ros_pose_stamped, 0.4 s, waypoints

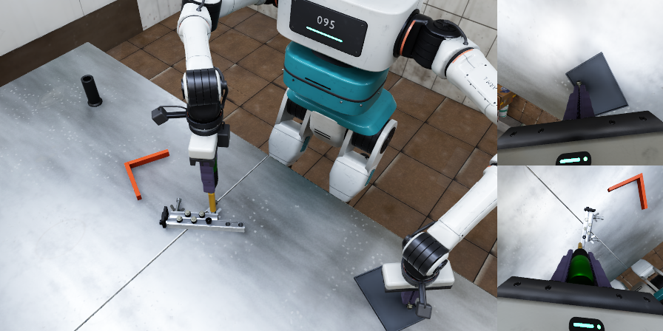R 576 -12 982, 0 0 -100, -85 -53 0, 36. L 452 459 780, -20 9 -98, 58 -79 -19, 3. Base. Camera 1000 405 1723, -52 -38 -76, -60 80 1
right_pose: {position: {x: 0.5762, y: -0.0125, z: 0.9817}, orientation: {x: -0.875, y: 0.483, z: -0.002, w: 0.001}}
right_gripper: {position: 0.0362}
left_pose: {position: {x: 0.4516, y: 0.4591, z: 0.7804}, orientation: {x: -0.944, y: -0.313, z: 0.079, w: 0.075}}
left_gripper: {position: 0.0027}
base: {forward: 0.0000, left: 0.0000, turn_left: 0.000}

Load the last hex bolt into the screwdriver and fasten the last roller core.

right_pose: {position: {x: 0.5760, y: -0.0125, z: 0.9830}, orientation: {x: -0.875, y: 0.483, z: -0.002, w: 0.001}}
right_gripper: {position: 0.0000}
left_pose: {position: {x: 0.4619, y: 0.4527, z: 0.7805}, orientation: {x: -0.944, y: -0.313, z: 0.078, w: 0.074}}
left_gripper: {position: 0.0155}
base: {forward: 0.0001, left: 0.0000, turn_left: 0.000}
